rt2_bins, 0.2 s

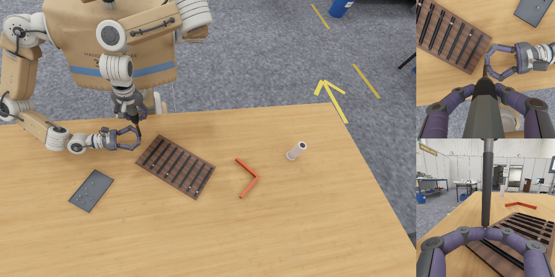R 320 27 850, 0 100 -3, 100 0 0, 0, tips 0 -7 129, 0 6 130. L 320 22 993, -3 1 -100, -15 -99 0, 23, tips 0 19 145, 0 -21 146. Base. Camera 785 117 1637, -46 21 -86, 20 97 12

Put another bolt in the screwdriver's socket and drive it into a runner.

0 128 128 129 128 128 128 255 128 128 128 128 128 128 128 128 128 128 128 128 239 128 128 128 128 128 128 128 128 128
